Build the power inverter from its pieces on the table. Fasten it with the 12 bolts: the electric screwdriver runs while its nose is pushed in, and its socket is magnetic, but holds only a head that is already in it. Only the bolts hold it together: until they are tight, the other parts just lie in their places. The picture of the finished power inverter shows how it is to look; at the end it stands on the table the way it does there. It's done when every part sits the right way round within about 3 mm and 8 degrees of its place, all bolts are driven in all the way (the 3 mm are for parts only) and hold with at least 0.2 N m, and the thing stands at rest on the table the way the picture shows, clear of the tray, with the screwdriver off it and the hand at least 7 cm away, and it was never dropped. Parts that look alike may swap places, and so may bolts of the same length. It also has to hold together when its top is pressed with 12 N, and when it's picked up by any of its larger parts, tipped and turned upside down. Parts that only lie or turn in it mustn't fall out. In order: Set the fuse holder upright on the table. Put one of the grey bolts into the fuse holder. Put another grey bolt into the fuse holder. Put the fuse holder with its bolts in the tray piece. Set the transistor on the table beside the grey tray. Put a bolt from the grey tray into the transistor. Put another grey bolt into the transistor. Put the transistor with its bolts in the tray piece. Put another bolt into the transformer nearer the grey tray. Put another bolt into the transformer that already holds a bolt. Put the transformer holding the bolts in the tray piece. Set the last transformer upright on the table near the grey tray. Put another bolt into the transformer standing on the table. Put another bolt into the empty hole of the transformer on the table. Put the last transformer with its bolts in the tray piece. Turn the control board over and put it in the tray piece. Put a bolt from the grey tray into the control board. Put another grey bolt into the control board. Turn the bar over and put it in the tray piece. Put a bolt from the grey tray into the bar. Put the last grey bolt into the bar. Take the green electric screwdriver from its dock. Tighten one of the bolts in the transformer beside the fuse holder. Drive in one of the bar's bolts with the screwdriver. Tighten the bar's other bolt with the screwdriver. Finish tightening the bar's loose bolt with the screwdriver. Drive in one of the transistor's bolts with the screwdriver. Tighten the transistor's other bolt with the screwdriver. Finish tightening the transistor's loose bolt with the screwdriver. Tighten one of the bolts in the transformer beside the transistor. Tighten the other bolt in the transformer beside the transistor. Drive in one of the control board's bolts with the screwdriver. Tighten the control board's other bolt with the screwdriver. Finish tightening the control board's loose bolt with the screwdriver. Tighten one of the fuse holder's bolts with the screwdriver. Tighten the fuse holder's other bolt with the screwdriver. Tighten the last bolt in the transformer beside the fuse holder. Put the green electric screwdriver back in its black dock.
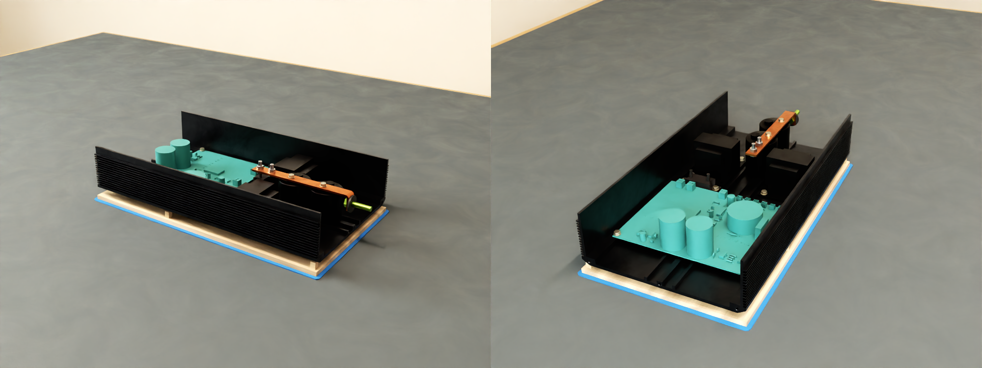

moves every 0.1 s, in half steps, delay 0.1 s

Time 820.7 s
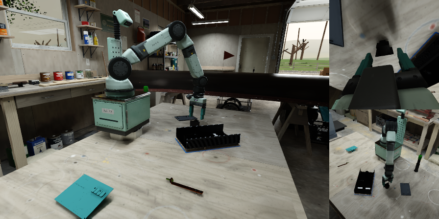C515 R557584529489599489575501434073e518463523

R518492520459500533500
R514496519461500530500
R507504511469500528500
R502512504476500523500
R498516498482500516500
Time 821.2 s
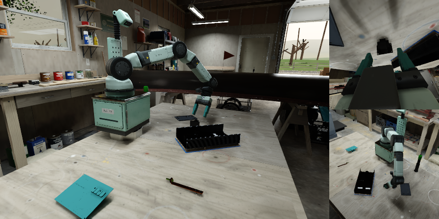C515 R561583534463583458575500434073e522488533

R495516494487500509500
R495514492
R495512494
hold
hold
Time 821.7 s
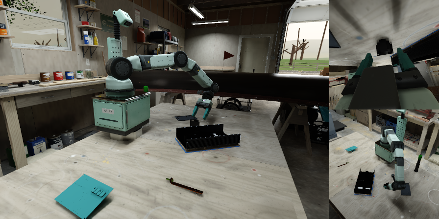C515 R560586533458577452575500434073e523495534

hold
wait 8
R498504498
R493510495
R489518491
R485524488
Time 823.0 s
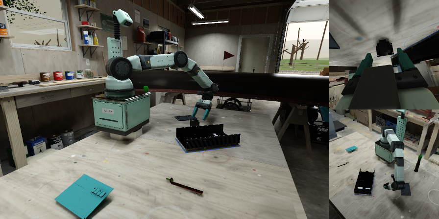C515 R559588532458577452575500434073e523495534

R484528484
R486528481
R488522485
R493514491
R498506496
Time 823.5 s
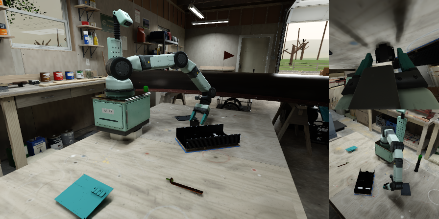C515 R555595528458577452575500434073e523495534

hold
hold
R500500500500500502460
R500500500500500502460
R500500500500500500460
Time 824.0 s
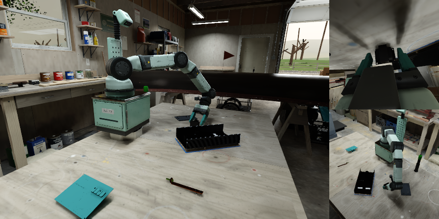C515 R555595527457577452575500434064e523496534

R500500500500500500460
R500500500500500500460
R500500500500500500490
R500500500500500500490
R500500500500500500490
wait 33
R500496500
R500492500
R500482502500500498500
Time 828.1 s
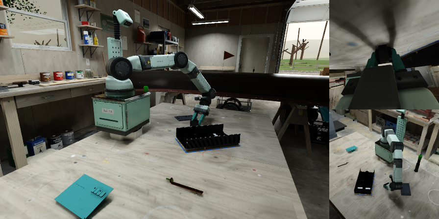C515 R555595527458577452575500434042e523495534

R501474506500502496500
R497468512501504490500
R490468517504508483500
R488472523506510479500
R487482526507514473500
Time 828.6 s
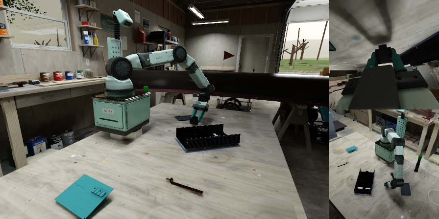C515 R554589530464582456572495431042e519482535

R485488530509518469500
R485492528508520467500
R486494524508520467500
R490496517508520467500
R493496513508520467500
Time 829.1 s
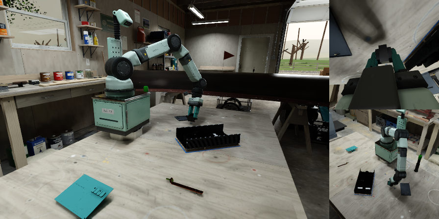C515 R550587537482593467557482420042e512470539

R495496511510522467500
R499496508510522467500
R502496504509520469500
R504498500508520467500
R506496495510520467500
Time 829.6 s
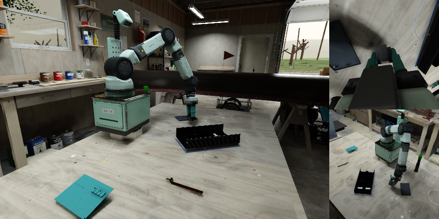C515 R550587539509597477530476408042e500461545

R505496491510520467500
R507498489510520467500
R509498487510518465500
R510498485510518465500
R510498483510518465500
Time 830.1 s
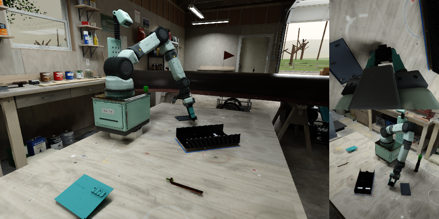C515 R552587536537591483504480402042e491462554

R510500479510516465500
R510502477510514463500
R508504477510512463500e486546534
R508510479510510465500
R506518481509508471500
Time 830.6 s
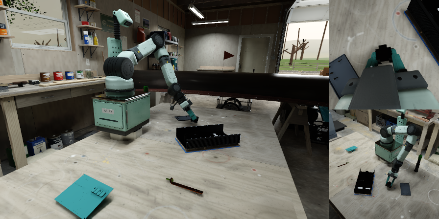C515 R554588530564575485485492401042e486473563

R504522483508506477500
R503522488504504483500
R501522494503502490500
R500518498501500494500
R500512500
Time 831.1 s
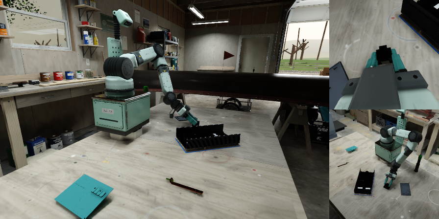C515 R556594527575564485481500402042e487485567

hold
R500508500
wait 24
R498506500500500502500
R498506500500500500500
R498502500500500498500
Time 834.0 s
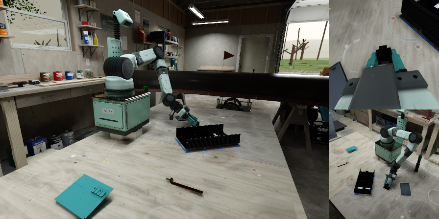C515 R555594527577562485481500402042e485487568

R498500500500500496500
R500498500500500496500
R500496500500500496500
hold
hold
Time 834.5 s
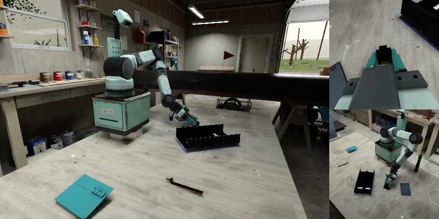C515 R555594527579559485481500402042e484489569

R500496500500500498500
hold
hold
R500502500
R500506502
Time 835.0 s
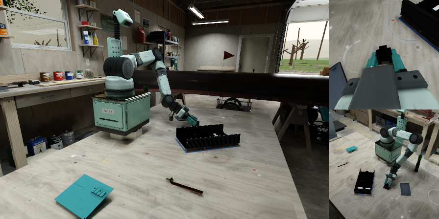C515 R555594527579559485481501402042e484489569

R500508502
R500498500
hold
R500498500
hold
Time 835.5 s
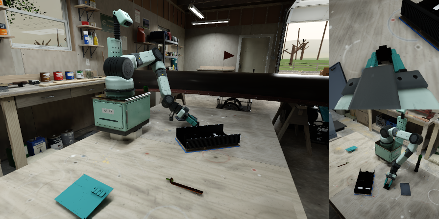C515 R555594527579559485481500402042e484489569

hold
hold
R500500500500500500531
hold
hold
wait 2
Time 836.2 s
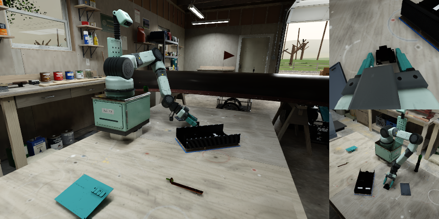C515 R555594527579559485481500402072e484489569

hold
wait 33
R494496503
R489492505
R481486506
R473480507500500500503
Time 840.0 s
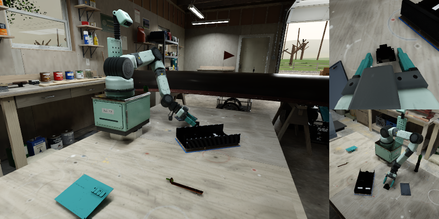C515 R553593528579559485481500402073e482488570

R465472510500500502500
R462468516498498504492
R468470522497496512500
R475478531496494521482
R490486539493490531500
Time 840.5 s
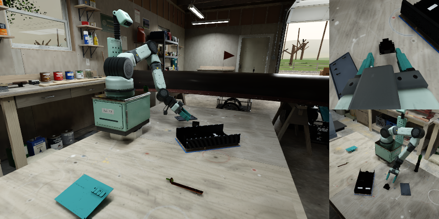C515 R544585533574566486484497401054e475474569

R505496548492486539486
R516500553495484545500
R520502558495480551485
R520502558495478551500
R521500560497476549488
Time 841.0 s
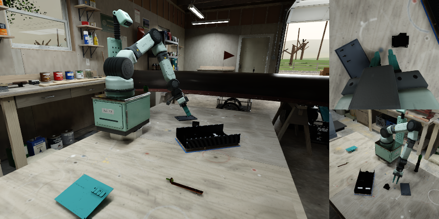C515 R547585546546588491501489401025e483461558

R520502558501476548500
R520502556503478546496
R517510548504480540500
R514520539505484532500
R509526523504488522500
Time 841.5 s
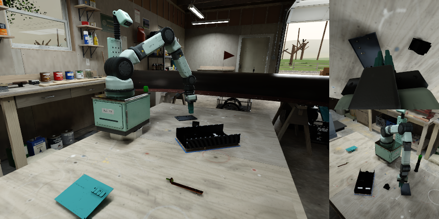C515 R553587562506600498527497404009e506463542

R504528516503492514500
R501526508
R500522502502500502500
hold
R500504500
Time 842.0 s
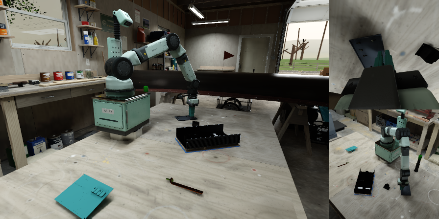C515 R553593564500600500530500405009e510469540

hold
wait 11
R500506502
R500514502
R500520500
R502520500
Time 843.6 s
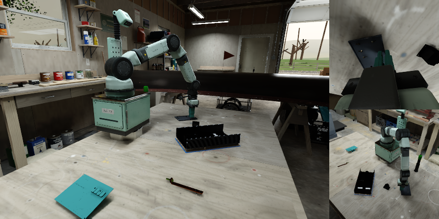C515 R553596564500600500530500405009e511471541

R502514500
hold
hold
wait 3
R500504498
R500508500
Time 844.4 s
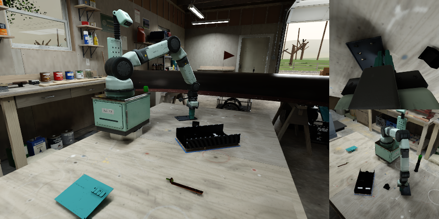C515 R554598564500600500530500405009e512473541

R500510500
R498506502
hold
R500502500
hold
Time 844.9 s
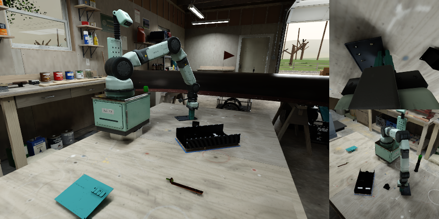C515 R553599564500600500530500405009e512474541

hold
R500498500500500500491
hold
R500500500
hold
hold
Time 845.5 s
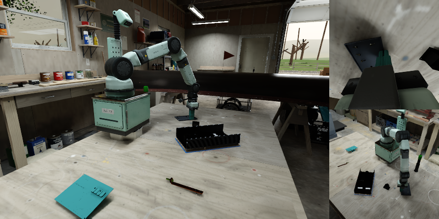C515 R553599564500600500530500405003e512474541

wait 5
R500502498
R498502496
R495502490
R494502485
R490502479
R487502475
R487502471
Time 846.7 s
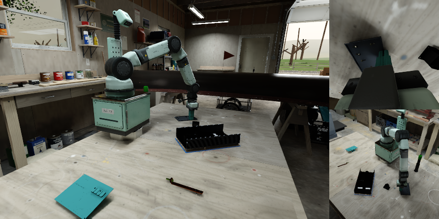C515 R552599561501600501529501404003e513472540

R487500469
R486500467
R487498469
R487498473
R490498479
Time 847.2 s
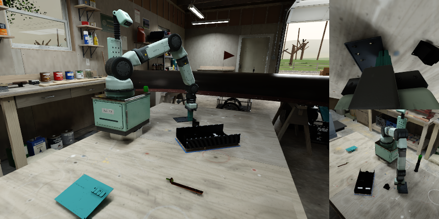C515 R549599555500600501529501404003e513469537

R495500487
R497500490
hold
R499500494
hold
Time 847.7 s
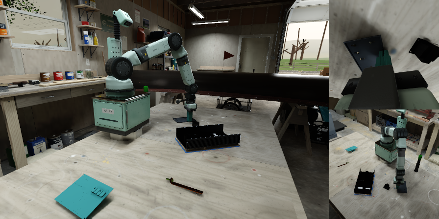C515 R548599553500600501530501404003e514469536

hold
hold
R500500496498498500515
R500500496498498500506
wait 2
R500500500
